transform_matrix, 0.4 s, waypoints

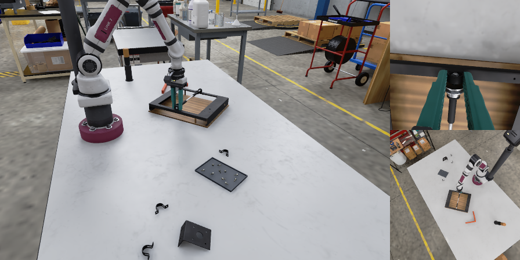R 329 19 61, 0 0 -100, -68 73 0, 22. Camera 53 -998 575, 29 81 -52, 94 -33 1
matrix: -0.733 -0.680 -0.004 0.329 -0.680 0.733 -0.003 0.019 0.005 0.001 -1.000 0.061; gripper: 0.022

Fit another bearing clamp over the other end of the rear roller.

matrix: -0.731 -0.682 -0.007 0.329 -0.682 0.731 -0.002 0.018 0.007 0.003 -1.000 0.065; gripper: 0.037
